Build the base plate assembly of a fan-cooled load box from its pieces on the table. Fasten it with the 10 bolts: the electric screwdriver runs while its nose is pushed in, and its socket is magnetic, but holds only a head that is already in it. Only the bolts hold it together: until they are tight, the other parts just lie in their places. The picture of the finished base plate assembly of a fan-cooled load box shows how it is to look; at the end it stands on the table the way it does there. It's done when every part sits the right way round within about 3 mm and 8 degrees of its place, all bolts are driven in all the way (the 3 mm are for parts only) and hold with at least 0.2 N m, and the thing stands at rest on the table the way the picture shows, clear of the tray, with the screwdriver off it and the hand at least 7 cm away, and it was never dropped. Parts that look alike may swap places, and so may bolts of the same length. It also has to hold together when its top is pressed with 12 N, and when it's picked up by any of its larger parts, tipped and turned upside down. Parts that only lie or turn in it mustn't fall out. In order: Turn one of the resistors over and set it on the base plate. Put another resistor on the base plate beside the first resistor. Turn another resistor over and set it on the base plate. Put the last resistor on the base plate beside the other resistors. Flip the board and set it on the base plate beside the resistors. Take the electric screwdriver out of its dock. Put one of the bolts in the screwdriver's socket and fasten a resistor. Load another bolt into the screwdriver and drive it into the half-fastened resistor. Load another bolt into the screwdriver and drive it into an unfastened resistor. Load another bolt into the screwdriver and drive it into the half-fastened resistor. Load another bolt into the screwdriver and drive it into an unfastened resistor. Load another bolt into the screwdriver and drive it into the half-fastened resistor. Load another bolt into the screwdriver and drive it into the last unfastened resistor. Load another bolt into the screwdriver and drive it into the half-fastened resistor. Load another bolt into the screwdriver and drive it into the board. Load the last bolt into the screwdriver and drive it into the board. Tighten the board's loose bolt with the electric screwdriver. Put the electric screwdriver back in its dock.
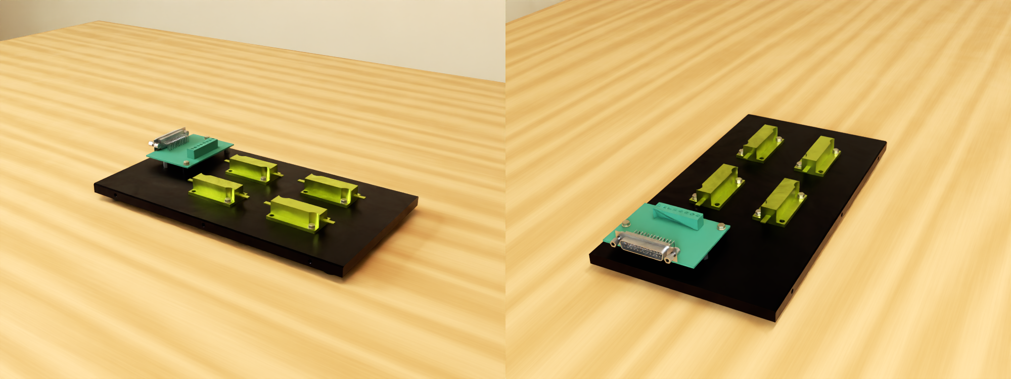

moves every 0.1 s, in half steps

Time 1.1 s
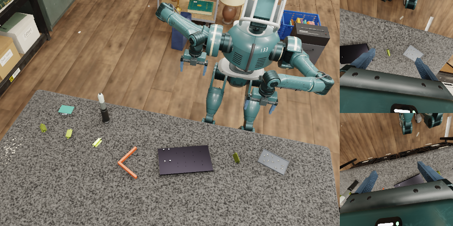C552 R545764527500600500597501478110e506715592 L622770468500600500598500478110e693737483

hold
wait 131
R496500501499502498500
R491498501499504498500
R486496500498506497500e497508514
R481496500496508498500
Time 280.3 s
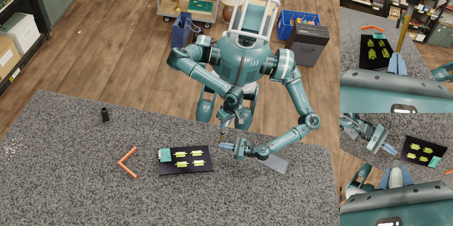C552 R579772445501600500417501445027e521711492 L579815445408521533534499594002e693787464

R504500499
R504498499
R503500501500488500500
R498500501500472500500
R497502502500464500500
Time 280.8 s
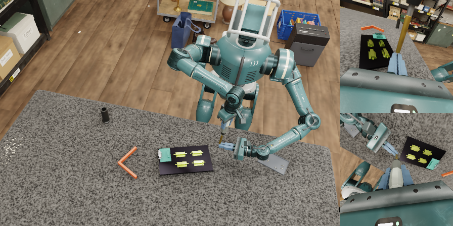C552 R579771445500600500423500437027e521711492 L579814445408521533534499594002e693787464

R498502501500464500500
R498500501501476502500
R500498500
R500498500500498500500
hold
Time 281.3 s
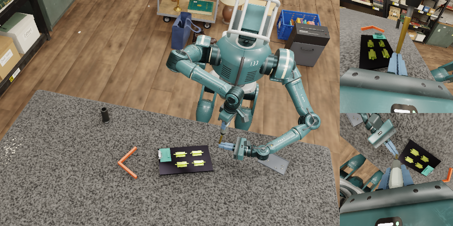C552 R579772445501600500435500424027e520713491 L579814445408521533534499594002e693787464

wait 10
R500500500
L500502500500500500514
L500500500500500500508
hold
hold
hold
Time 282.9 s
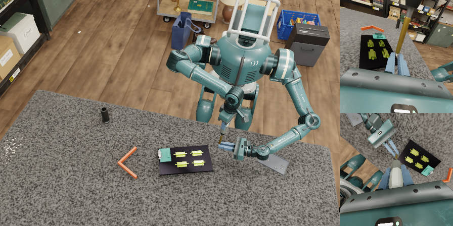C552 R579772445500600500435500424027e520713491 L579814445408521533534499594010e693787464

R500492500
R501486502
R501478502
R501474502
R502476499
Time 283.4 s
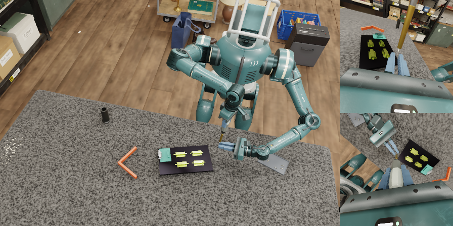C552 R579768446500600500435500424027e521711492 L579814445408521533534499594010e693787464

R502482499
R500490500
R500494500
hold
hold
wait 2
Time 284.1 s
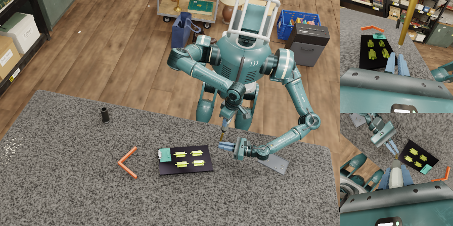C552 R579766445500600500435500424027e521711492 L579814445408521533534499594010e693787464

hold
hold
hold
hold
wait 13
R497500499 L502500499
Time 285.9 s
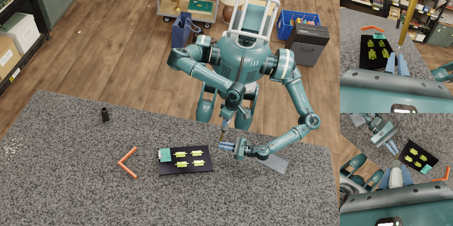C552 R579766445500600500435500424027e521711492 L579814445408521533534499594010e693787464

R486502490 L514502496
R472508475500502500500 L529502490498500497503
R456522459500506500500 L553506489491500489503
R444538448500508500500 L574510489481504482503
R438554442500512500500 L590514491467510469495e559432502
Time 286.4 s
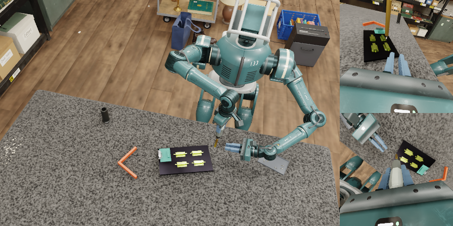C552 R572770439501600500433500426027e518715491 L588815443409527532534502594013e701782466

R441564443500512500500 L597518494457514456496
R450568454500510500500 L600522496453518450500
R465562468500508500500 L602526495453522447500
R480546484 L608524496455524446500
R492528496 L612520499458528446500
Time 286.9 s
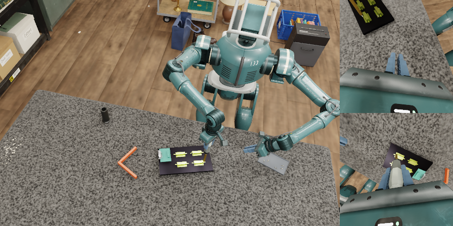C552 R559787427501600501427501432027e516725488 L614821441435572524553520583009e714763467

L613518500461530444500
R500500500 L610518500464532442503
R500498500 L606520497469532442503e507470503
L597526498475530447497
L572534500484524461500
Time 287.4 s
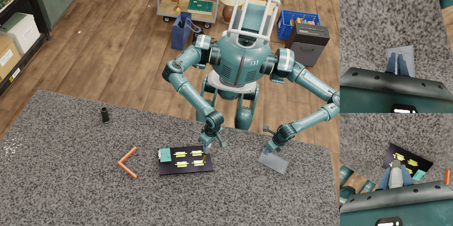C552 R559789427501600500427501432027e516726487 L646827441488599504583507556007e718754470

L546538501491514475500
L521534503497506488500
L507526503499502496500
L501514502
L500504500
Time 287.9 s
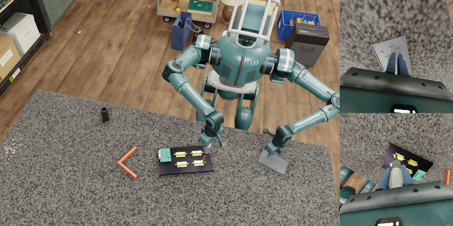C552 R559789427501600501427501432027e516726487 L652835441500600501587499550007e718756470

hold
hold
hold
hold
hold
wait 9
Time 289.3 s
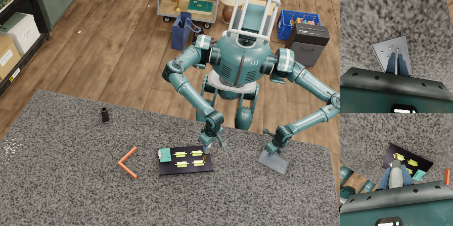C552 R559789427501600501427501432027e516726487 L652835441500600501587500550007e718756470

hold
hold
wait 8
R500504500 L498508501500506500500
R497512499 L498516504499510498500
R497516499 L499520503
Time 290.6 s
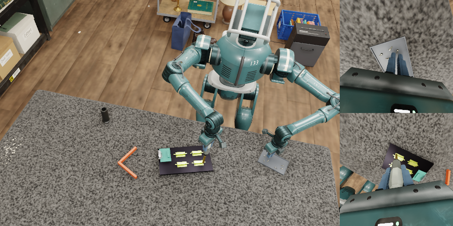C552 R559791427501600500427501432027e516726487 L652836442501600500589499547007e717757470

R498514501 L501516502500502500500
R499508503 L502512499
R501504502 L500508500
R500502500 L498506501
R500502500
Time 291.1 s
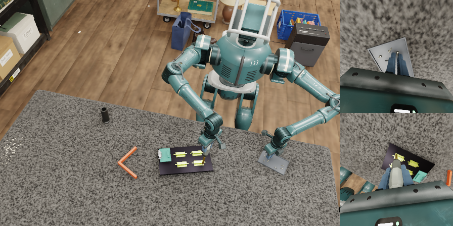C552 R558793427501600501427501432027e516727487 L652839442501600500589499546007e717758469

hold
hold
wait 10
R501502502 L498504501500500500497
R501506502
R500508500
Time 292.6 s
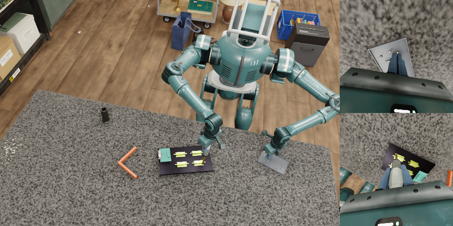C552 R558795427501600500427501432027e515728487 L651839442501600500589499546002e717758469

R499506498
R500506500
R500510500 L502504503500500500497
R500512500
R498512501 L501504502
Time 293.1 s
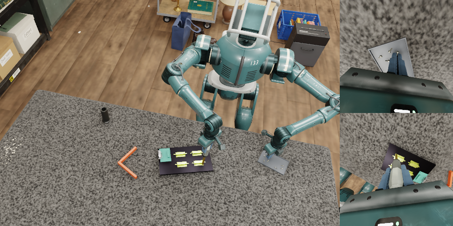C552 R558795427501600500426501432027e515728487 L651839442500600499589500546002e717758469

L501504502502500499504
hold
R497510499
hold
hold
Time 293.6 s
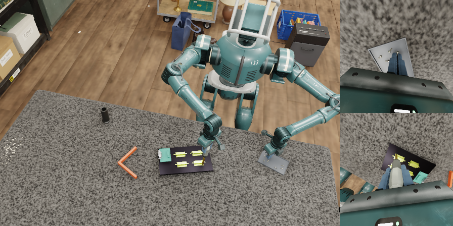C552 R558795427501600500427501432027e515729487 L651839442501600500589500546002e717758469

R500510500
L503498501
R499510498 L502486499
R499510498 L493470497502498506500
L474456498504492514500
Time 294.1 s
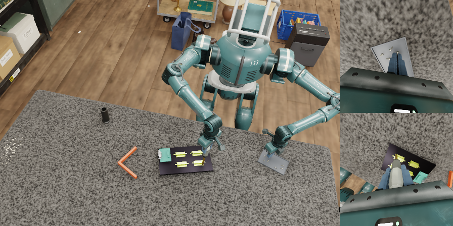C552 R558796427501600501427501432027e516729487 L651836442499600500589501546002e718757470

R500512500 L451456499512484526500
L420466495521474543500e494498494
L397474493529466555500
L387476495534464559500
R500512500498500501500 L385474499540466560500
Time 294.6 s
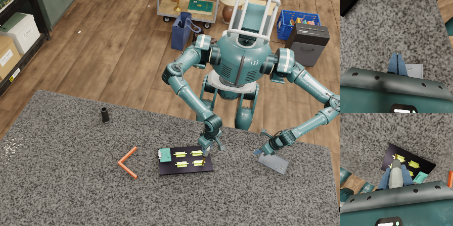C552 R558796427501600501426501432027e516729487 L626826441454587517567521571002e716759468

L387470503544468560500
L390470503548470559500
L391470502552474557500
R498512501 L395470500552478554500
L399470499551482548500
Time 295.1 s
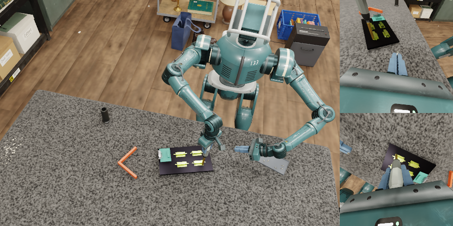C552 R559796427501600500427501432027e516729487 L598818442414540532538509592002e706775466

R497512499 L408476503541488537500e445562493
Re504500499 L419484512525494524500
R499512498 L434494517512496511500
R498512501 L453498516
L472502511
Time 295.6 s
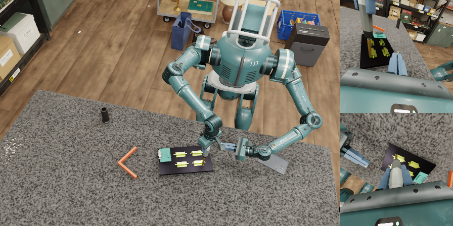C552 R558796427501600500427501432027e516728487 L580815445408521533533498594002e695786464

L488502503
hold
hold
hold
hold
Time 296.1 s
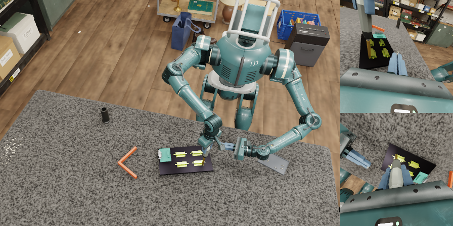C552 R558797427501600500427501432027e516728487 L579815445408521533533498594002e694786464

hold
hold
hold
hold
hold
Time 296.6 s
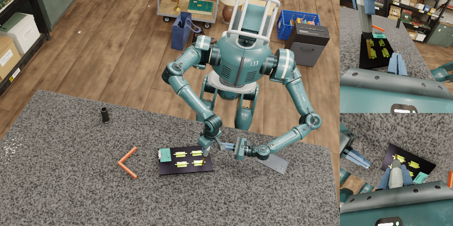C552 R558797427501600500427501432027e516728487 L579815445408521533533498594002e694786464

hold
hold
hold
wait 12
R499502498
R500490500
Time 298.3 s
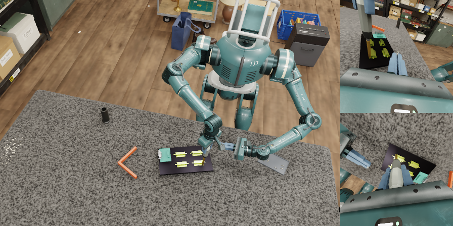C552 R558796427501600500427501432027e516728487 L579815445408521533533498594002e694786464

R498470501
R499446503
R507420507
R516412513
R528412520
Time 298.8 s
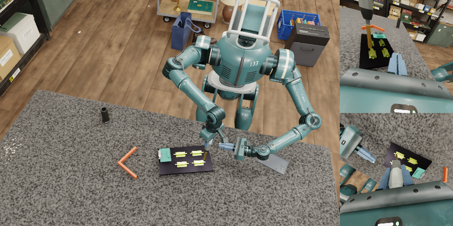C552 R560781428501600500426500432027e516721489 L579815445408521533533498594002e694786464

R540420531
R555438543500504500500e518456510
R567460551500506500500
R567482554500508500500
R557498551502508499500
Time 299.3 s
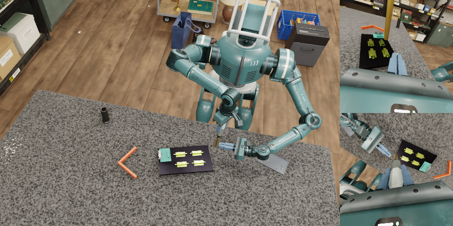C552 R574767440500600500424500435027e521712492 L579815445408521533533498594002e694786464

R537506535
R517512518500502500500
R504508507
hold
hold
hold
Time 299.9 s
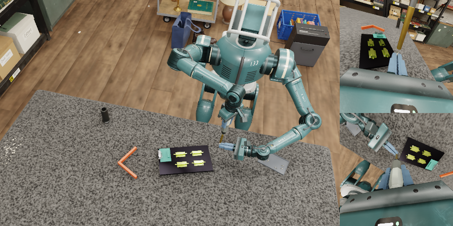C552 R580769445500600500422500437027e521711492 L579815445408521533533498594002e694786464

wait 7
L500498500
hold
hold
hold
R500504500
R497512502
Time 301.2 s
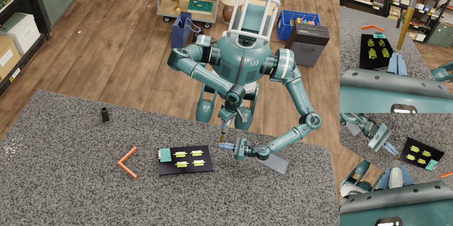C552 R580770445500600500422500437027e521711492 L579814445408521533533498594002e694785464

R495514503
R497508502
hold
R503502501
R504502499
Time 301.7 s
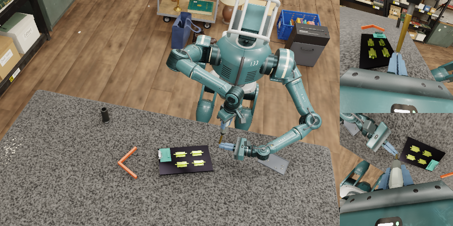C552 R579772445500600500422500437027e521712492 L579815445408522533533498594002e694785464

R504502499 L500498500499500503500
R502502499500490500500
R498502501500476500500
R497502502500466500500
R499502503500462500500
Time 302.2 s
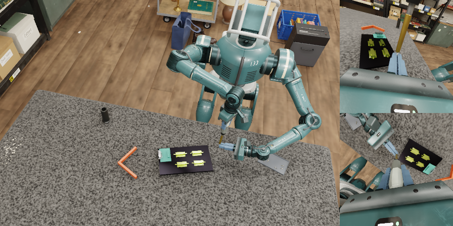C552 R579772445500600500433500426027e520713491 L579815445408521533533499594001e694786464

R501502502502472499500
hold
R500500500500498500500
R498500501
R498500501501500502500
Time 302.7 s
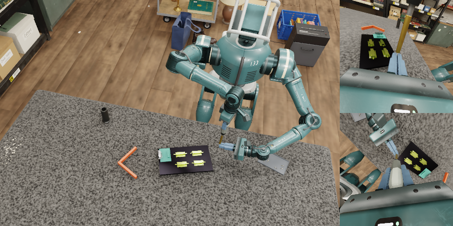C552 R579772445501600500443500418027e520714491 L579815445408521533533499594002e694786464

hold
hold
hold
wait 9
R497500502
R495498503
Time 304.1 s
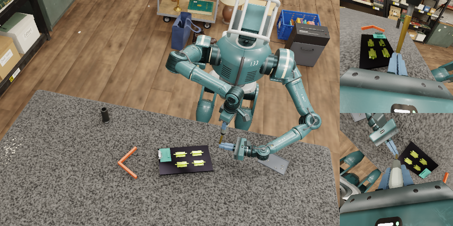C552 R579772445501600500443500418027e520714491 L579815445408521533533499594002e694786464

R494498502
R496500501501516502500e507490503
R502500499501536502500
R503500498500546500500
R502500499500548500500
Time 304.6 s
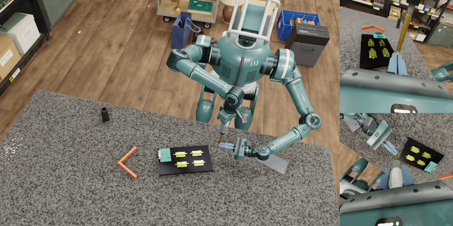C552 R579772445500600500426501432027e521712492 L580815445408521533533499594002e694786464

R500502500500548500500
R499502503500546500500
R498502501500546500500
R500502500500546500500
R500502500498532501500
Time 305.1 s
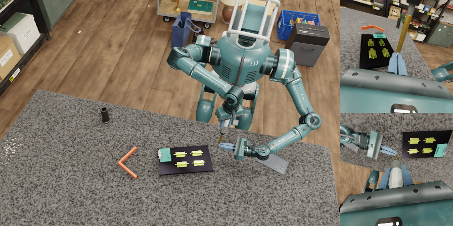C552 R579772446501600500404501473027e521710493 L579815445408521533533499594002e694786464

hold
R499502498500502500500
R499502498
hold
hold
hold
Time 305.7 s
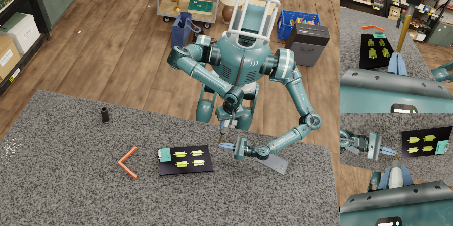C552 R579772446501600500403501476027e521709493 L579815445408521533533499594002e694786464

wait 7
R502500499
hold
R503500498
R503500498500498500500
R502500499500482500500
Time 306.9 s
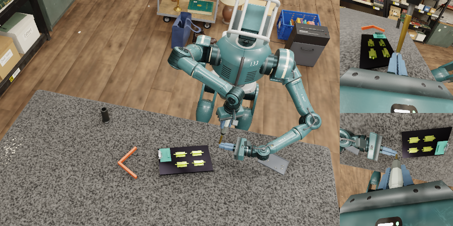C552 R579772445500600500403500474027e522709493 L579815445408521533533499594002e694786464

R501500502500462500500
R499500503499452498500e494506499
R500500500500448500500
R500500500500448500500
R501500502500450500500
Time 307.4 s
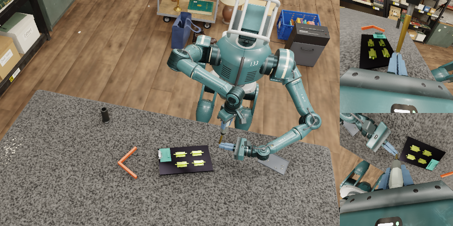C552 R579772445500600500425500434027e521712492 L579815445408521533533499594002e694786464

R501500502500450500500
R501500502500448500500
R501502502502448499500
R501502502502450499500
R501500502500450500500
